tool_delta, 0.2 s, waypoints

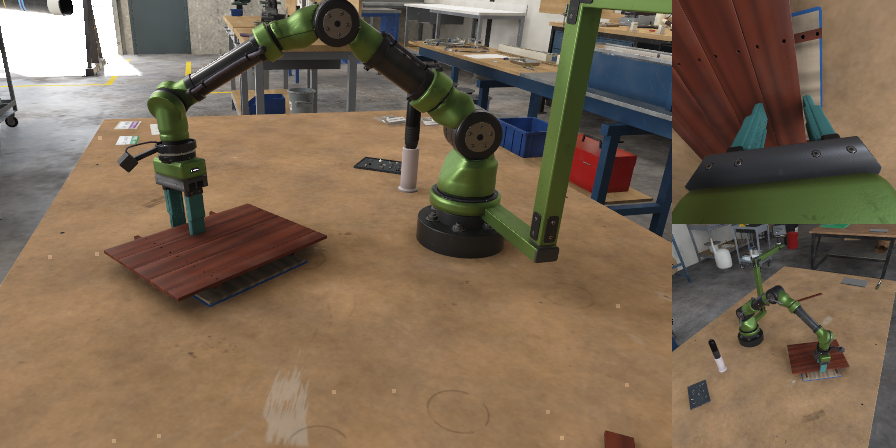R -265 411 942, 7 100 -6, -73 9 68, 52. Camera 459, 1 40 92, 100 -2 0

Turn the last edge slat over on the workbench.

R501493479500500497500
